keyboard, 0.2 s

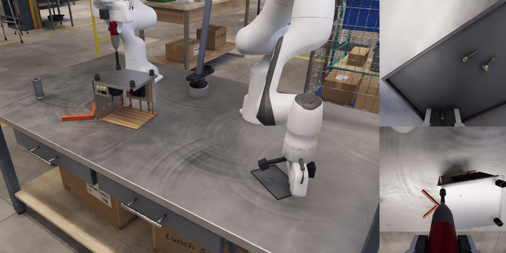R -308 290 1357, 0 100 1, 81 0 -58, 34. L 309 632 783, 0 100 0, 16 0 99, 6. Camera 1408, 0 48 88, 100 0 0

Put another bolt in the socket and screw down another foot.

R> f1 x34 L> a1 r1 w1 x6
